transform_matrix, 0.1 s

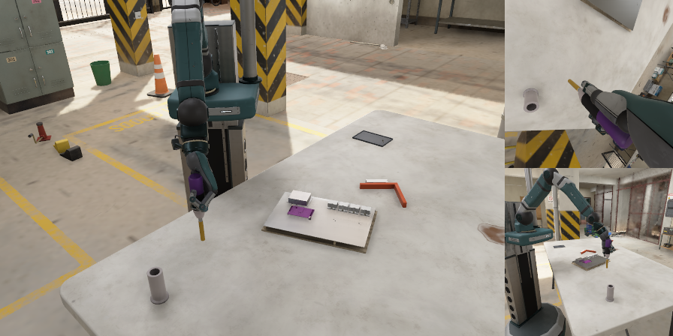R 705 77 257, 72 -46 -52, 5 78 -62, 0, tips 72 92 78, 22 48 84, 5 41 72. Base. Camera 1517 323 815, -87 -9 -48, -8 100 -4
matrix: -0.687 0.052 0.724 0.705 -0.421 0.785 -0.455 0.077 -0.592 -0.618 -0.517 0.257; gripper: 0.000; thumb: 0.072 0.092 0.078; index: 0.022 0.048 0.084; middle: 0.005 0.041 0.072
base: 0.000 0.000 0.000

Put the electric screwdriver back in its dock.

matrix: -0.684 0.046 0.728 0.703 -0.427 0.785 -0.449 0.081 -0.592 -0.618 -0.517 0.258; thumb: 0.064 0.096 0.080; index: 0.022 0.047 0.078; middle: 0.005 0.043 0.066
base: 0.037 0.000 -0.011
